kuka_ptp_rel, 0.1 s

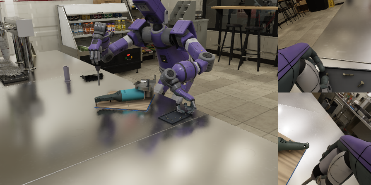R joints 96 21 -29 99 44 -102 18, 607 -100 213, 3 3 -100, 93 37 4, 29, tips 15 23 124, 24 67 126, 6 68 125, -10 43 55. L joints 88 56 -61 83 31 -102 136, 554 489 4, 27 15 -95, 37 -93 -4, 4, tips 18 -33 106, 18 -61 108, 6 -43 74, -10 -40 66. Torso joints 310. Base. Camera 1630 1075 572, -72 -60 -34, -63 77 -2

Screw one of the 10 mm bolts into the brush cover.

R: GRIP(14.6)
L: PTP_REL {A1 -0.04, A2 -0.14, A3 -0.02, A4 -0.14, A5 -0.07, A6 0.06, A7 0.04}
L: GRIP(3.9)
